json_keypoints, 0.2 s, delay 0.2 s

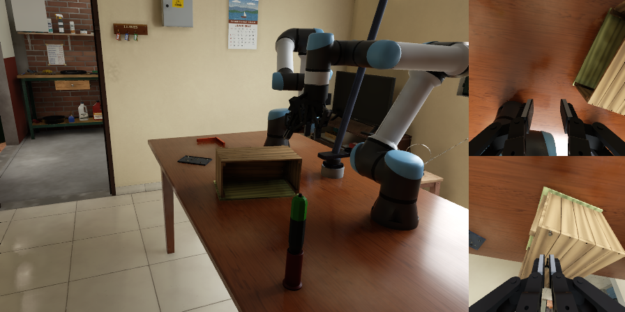R 250 7 219, 46 -5 -88, -11 99 -12, 6. L 330 281 302, -1 0 -100, 15 -99 0, 39. Camera 963 1176 561, -36 -88 -31, -93 37 2
{"right": {"points": [194.8, 13.2, 325.1, 251.9, -6.0, 220.5, 249.0, 19.3, 217.4]}, "left": {"points": [330.7, 281.3, 421.6, 333.9, 252.4, 301.5, 325.4, 310.4, 301.6]}}

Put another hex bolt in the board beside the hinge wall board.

{"right": {"points": [176.5, 36.2, 305.5, 232.0, 26.2, 199.1, 231.8, 46.2, 199.0]}, "left": {"points": [330.8, 281.4, 421.4, 334.1, 252.3, 301.4, 325.6, 310.3, 301.5]}}
